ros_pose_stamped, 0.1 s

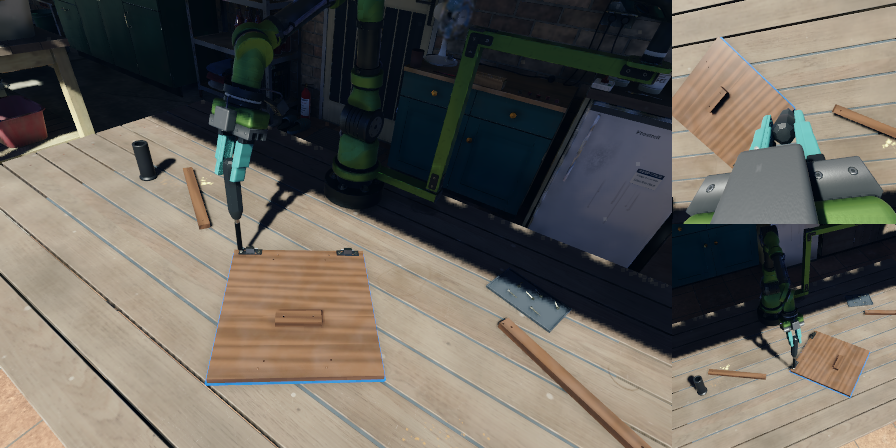R 395 -49 225, 36 1 -93, 3 -100 0, 29. Camera 792 431 593, -67 -40 -62, -57 82 8
pose: {position: {x: 0.3947, y: -0.0494, z: 0.2246}, orientation: {x: -0.983, y: -0.015, z: -0.183, w: 0.002}}
gripper: {position: 0.0290}

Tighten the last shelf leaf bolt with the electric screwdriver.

pose: {position: {x: 0.3943, y: -0.0485, z: 0.2196}, orientation: {x: -0.983, y: -0.015, z: -0.182, w: 0.002}}
gripper: {position: 0.0012}
